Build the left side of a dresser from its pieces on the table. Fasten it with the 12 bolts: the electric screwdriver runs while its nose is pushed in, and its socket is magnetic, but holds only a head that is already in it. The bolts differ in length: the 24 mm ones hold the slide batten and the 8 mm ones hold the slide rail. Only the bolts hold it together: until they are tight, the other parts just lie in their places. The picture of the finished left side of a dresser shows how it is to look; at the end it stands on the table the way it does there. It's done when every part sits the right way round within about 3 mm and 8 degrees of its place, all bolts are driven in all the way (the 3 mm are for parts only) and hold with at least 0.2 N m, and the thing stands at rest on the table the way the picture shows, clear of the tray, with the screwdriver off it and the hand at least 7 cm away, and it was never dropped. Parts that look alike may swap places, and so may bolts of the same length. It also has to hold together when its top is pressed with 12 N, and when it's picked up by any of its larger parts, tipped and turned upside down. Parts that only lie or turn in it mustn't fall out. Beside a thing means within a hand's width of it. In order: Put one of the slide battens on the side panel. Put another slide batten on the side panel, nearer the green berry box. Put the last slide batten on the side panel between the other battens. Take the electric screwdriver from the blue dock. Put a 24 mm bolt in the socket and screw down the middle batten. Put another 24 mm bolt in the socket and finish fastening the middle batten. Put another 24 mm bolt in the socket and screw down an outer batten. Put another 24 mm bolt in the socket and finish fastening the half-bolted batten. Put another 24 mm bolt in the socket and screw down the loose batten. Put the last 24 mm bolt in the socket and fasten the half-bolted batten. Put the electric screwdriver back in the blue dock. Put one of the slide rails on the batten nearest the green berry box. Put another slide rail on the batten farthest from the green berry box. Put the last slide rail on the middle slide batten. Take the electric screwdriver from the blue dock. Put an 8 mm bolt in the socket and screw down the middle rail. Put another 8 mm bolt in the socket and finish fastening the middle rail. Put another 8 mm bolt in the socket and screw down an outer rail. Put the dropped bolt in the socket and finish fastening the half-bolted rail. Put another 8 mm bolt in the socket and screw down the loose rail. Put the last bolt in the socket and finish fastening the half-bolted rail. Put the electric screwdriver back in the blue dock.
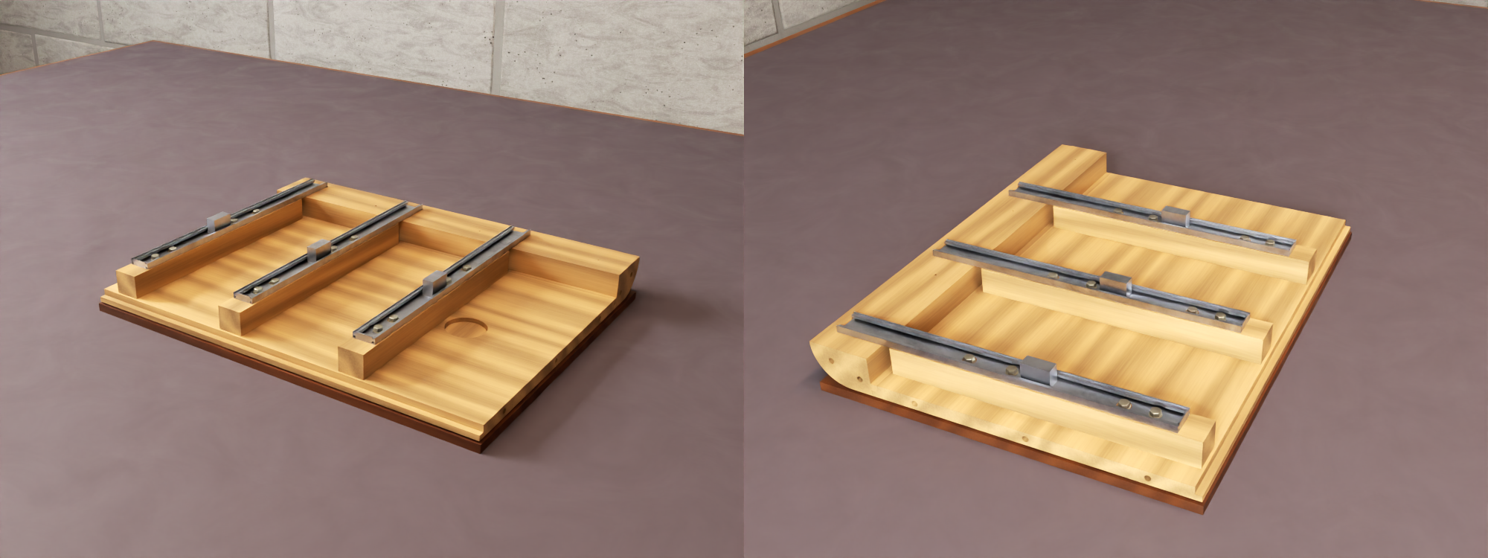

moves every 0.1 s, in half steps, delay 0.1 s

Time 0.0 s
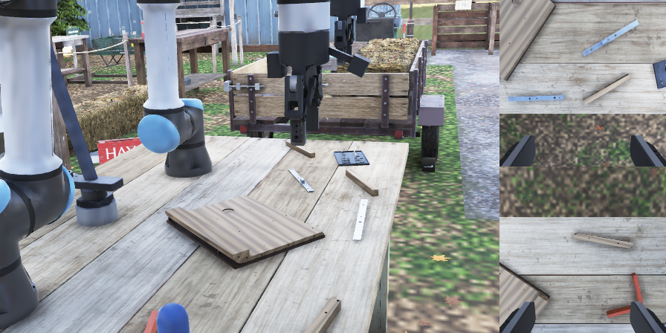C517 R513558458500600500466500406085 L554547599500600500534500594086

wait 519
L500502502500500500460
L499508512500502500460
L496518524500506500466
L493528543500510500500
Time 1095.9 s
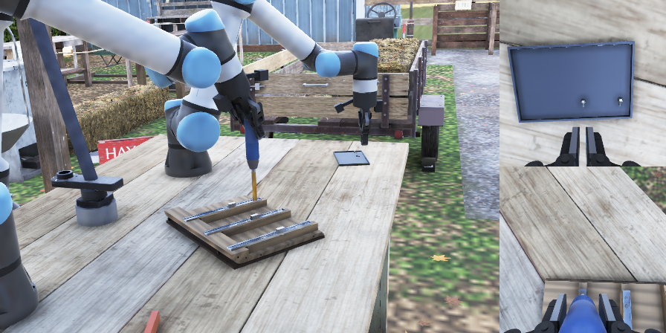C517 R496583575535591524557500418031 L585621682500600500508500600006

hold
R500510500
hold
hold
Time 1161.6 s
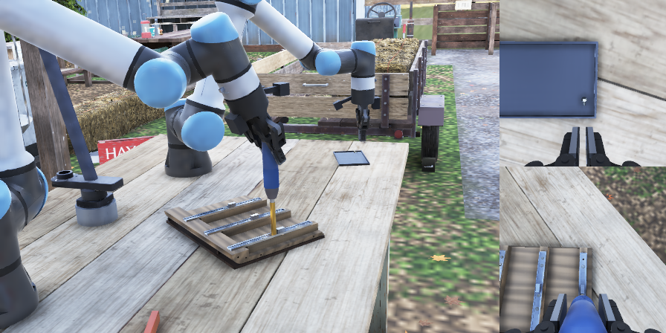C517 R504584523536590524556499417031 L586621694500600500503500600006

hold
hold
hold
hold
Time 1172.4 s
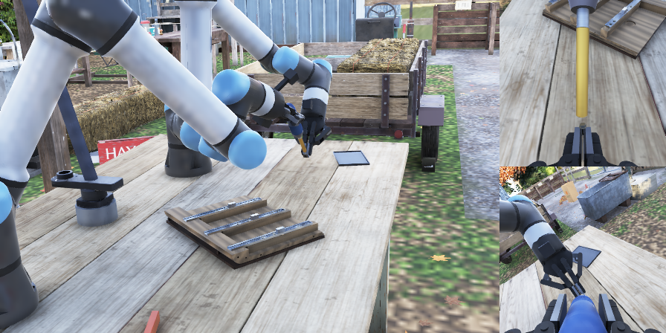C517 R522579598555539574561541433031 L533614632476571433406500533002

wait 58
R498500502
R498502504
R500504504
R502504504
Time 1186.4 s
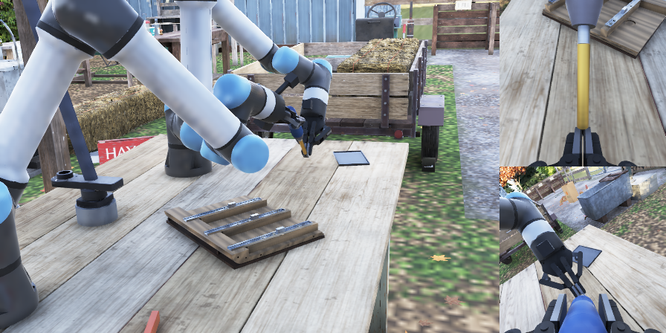C517 R523581600555539574561542433031 L533614633476571434406500533002

hold
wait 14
L500500500498500500514
L500500500498500500508
hold
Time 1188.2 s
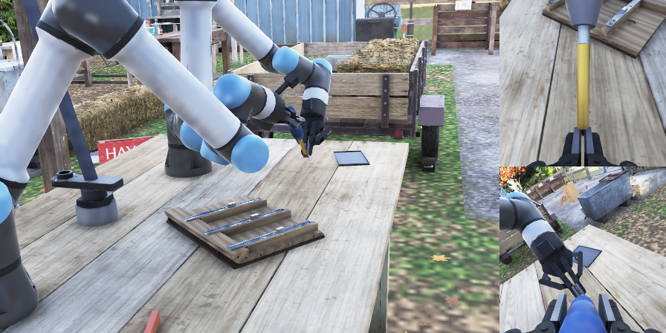C517 R523581600554539574561542433031 L533614633477571433406500533017

L502496502
L505492508
R498494496 L505488514
R497490492 L505484516
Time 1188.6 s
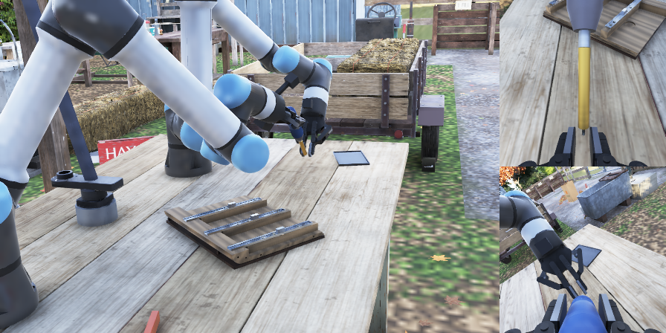C517 R523582600555539574561541433031 L534613634477570433406500533014

R497482482498500500500 L507482516
R498474468492500503500 L505486512
R499462452486500505500 L502492506
R502454438480500507500
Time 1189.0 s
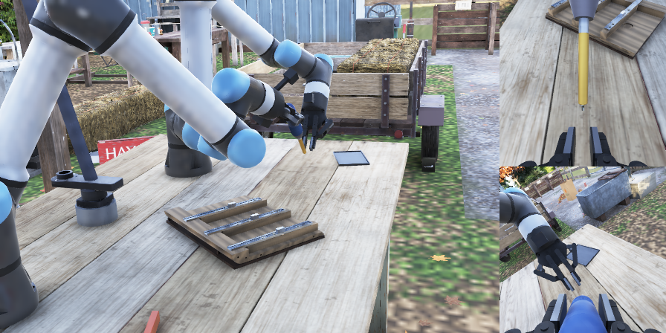C517 R522578597554542573561540432031 L535610636477570433406500533014

R501452426477500510500 L500500500
R502454416473500510500
R502462412469500510500
R502466408469500510500
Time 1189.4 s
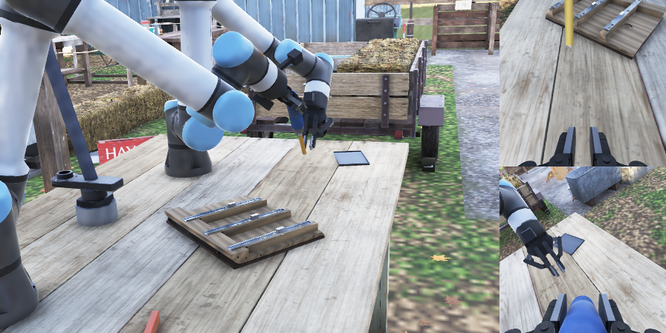C517 R522569581551557565559532426031 L535610637476570433406500533014

R501478404467502510500
R501488400467502512500
R503502400467500512500
R503516402467500510500
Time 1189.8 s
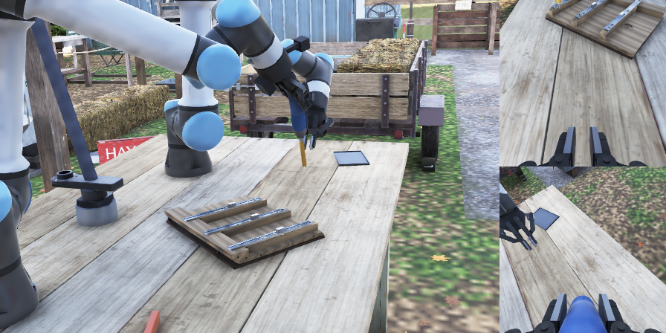C517 R522564557544577547557516419031 L535610637476570433406500533014

R504528410469502510500
R504536419473502510500
R504542436478500508500
R501542458484500505500
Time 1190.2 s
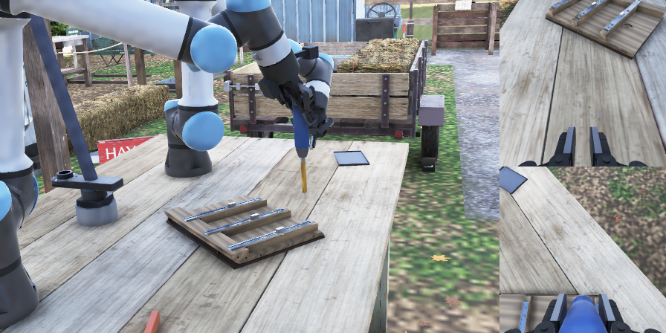C517 R522571538538588529556503417031 L535610637476570433406500533014

R501532480
R502522494496500500500
R500512498498500500500
hold
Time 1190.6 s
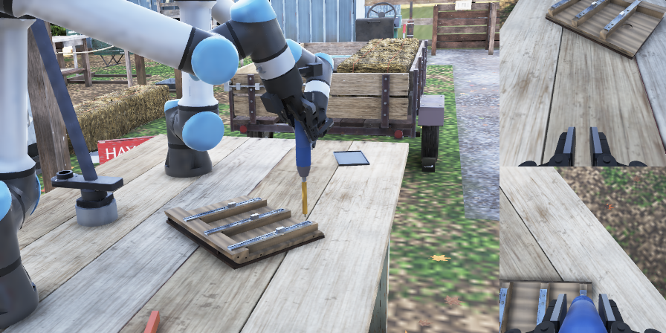C517 R522577534536590524556499417031 L535610637476570433406500533014

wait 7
R500498500
hold
hold
hold
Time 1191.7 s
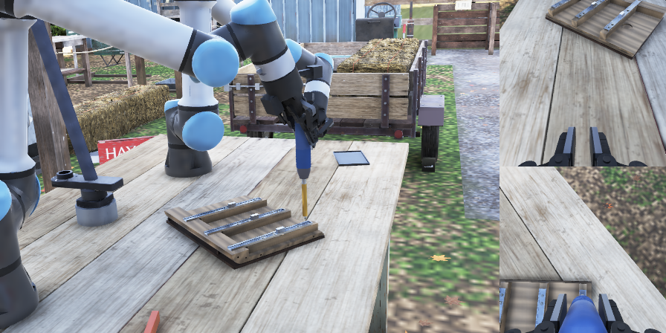C517 R522577534536590524556499417031 L535610637476570433406500533014

hold
hold
hold
hold
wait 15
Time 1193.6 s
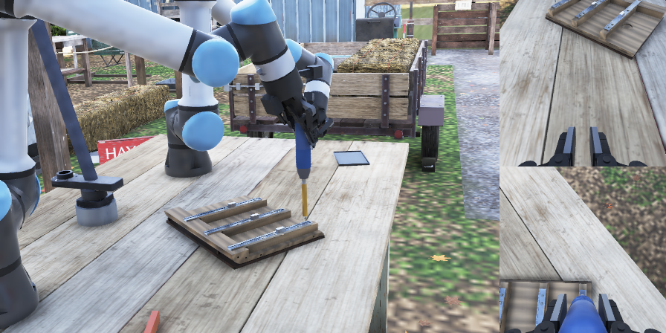C517 R522577534536590524556499417031 L535610637476570433406500533014

hold
hold
hold
hold
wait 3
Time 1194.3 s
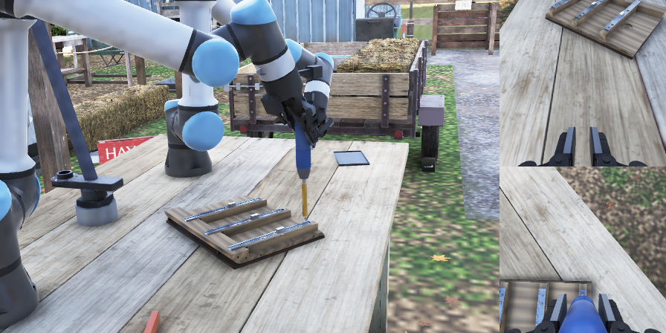C517 R522577534536590524556499417031 L535610637476570433406500533014

hold
hold
hold
hold
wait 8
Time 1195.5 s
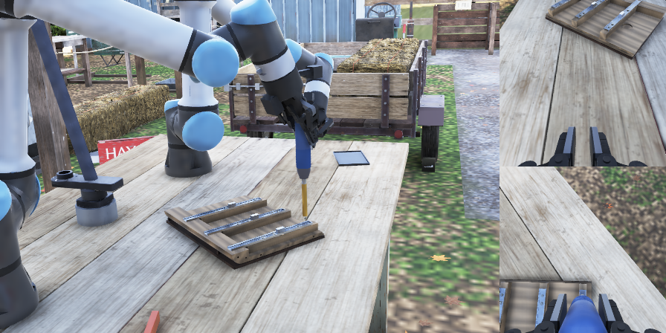C517 R522577534536590524556499417031 L535610637476570433406500533014

hold
hold
hold
hold
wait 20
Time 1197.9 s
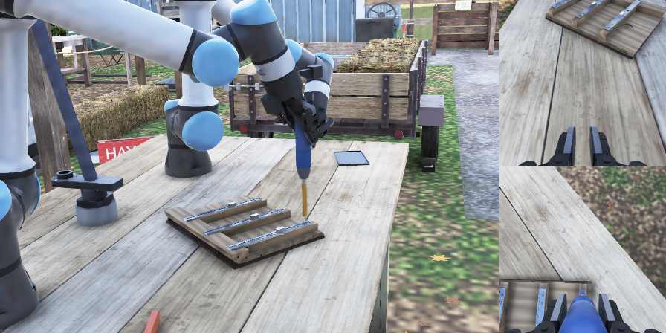C517 R522577534536590524556499417031 L535610637476570433406500533014

hold
hold
hold
hold
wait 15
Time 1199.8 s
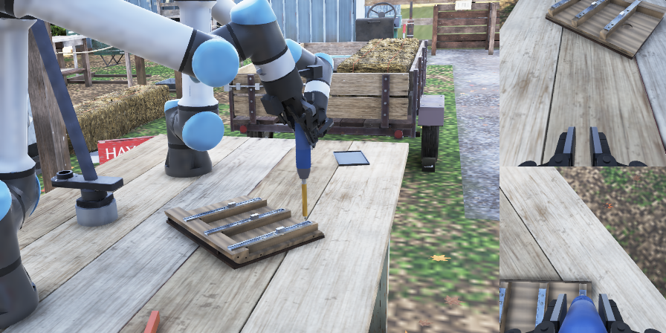C517 R522577534536590524556499417031 L535610637476570433406500533014

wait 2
R500500500
R500506498
R498510496
R498510498
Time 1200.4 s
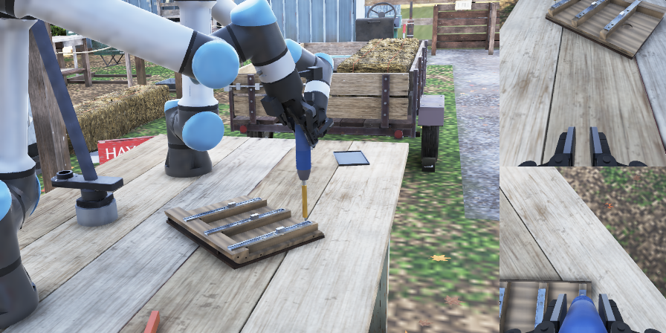C517 R522579534536590524556500417031 L535610637476570433406500533014

R500508500
R500508500
R500508500
R500508500
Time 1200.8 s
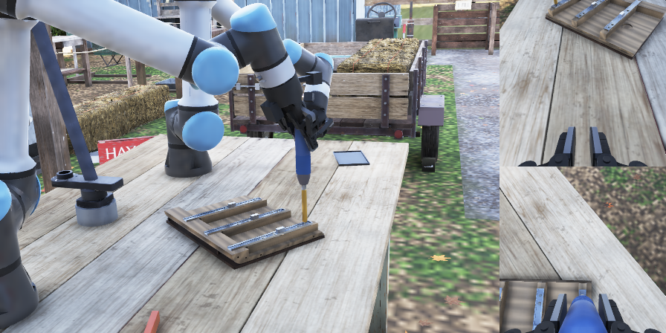C517 R522581534536590524556499417031 L535610637476570433406500533014

R500508500
R500508500
R500510500
hold
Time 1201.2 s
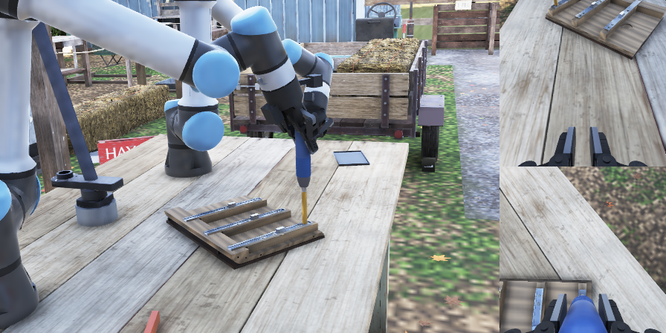C517 R522582534536590524556499417031 L535610637476570433406500533014

hold
hold
R500508500
hold
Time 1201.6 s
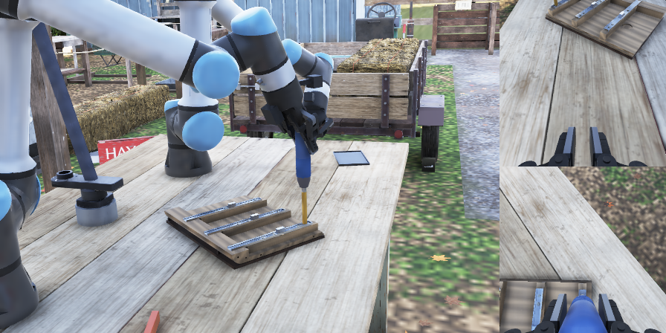C517 R522582534536590524556500417031 L535610637476570433406500533014

hold
R500508500
hold
hold
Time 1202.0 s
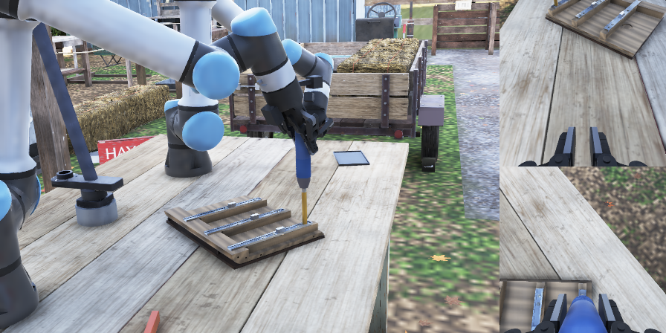C517 R522583534536590524556500417031 L535610637476570433406500533014

R500508500
hold
hold
R500508500
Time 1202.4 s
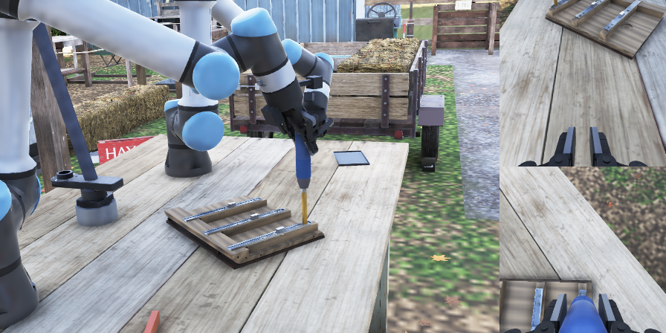C517 R522583534536590524556500417031 L535610637476570433406500533014

hold
R500508500
hold
R500508500
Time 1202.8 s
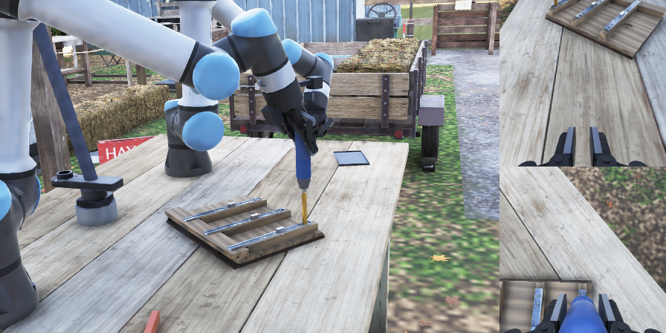C517 R522583534536590524556500417031 L535610637476570433406500533014

hold
hold
hold
R500508500
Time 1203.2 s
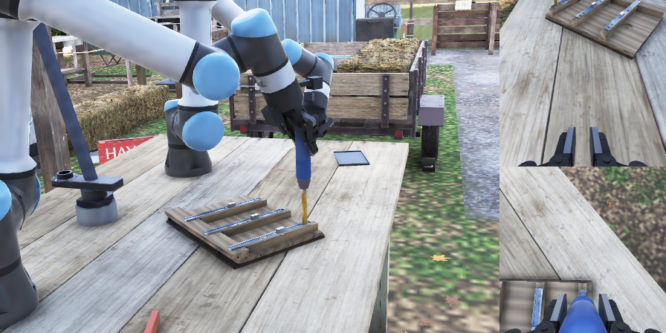C517 R522583534536590524556500417031 L535610637476570433406500533014

hold
hold
R500508500
hold
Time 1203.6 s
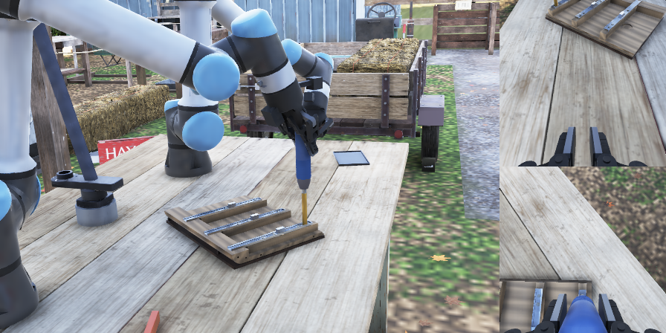C517 R522583534536590524556500417031 L535610637476570433406500533014

hold
hold
hold
R500510500
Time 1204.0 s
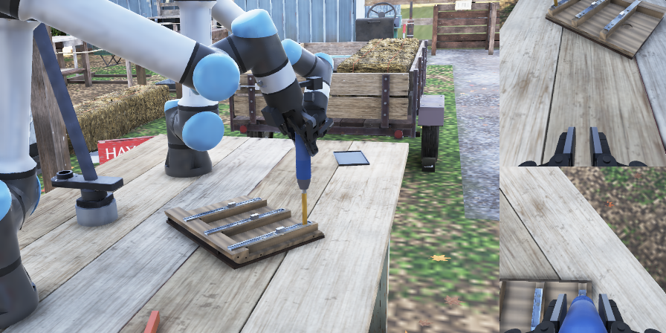C517 R522583534536590524556500417031 L535610637476570433406500533014

hold
hold
hold
hold
